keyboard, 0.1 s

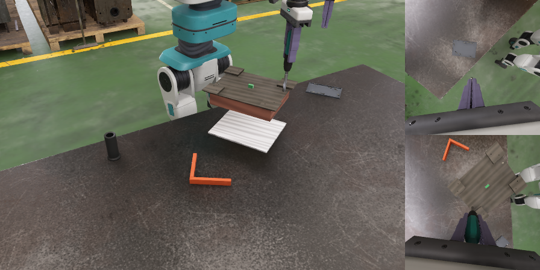R 285 486 1097, 1 100 0, -20 0 98, 27. L 539 540 1556, 0 100 1, -99 0 16, 2. Base. Camera 802, 0 59 81, 100 0 0

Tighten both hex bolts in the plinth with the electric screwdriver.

R> x10 L> x2
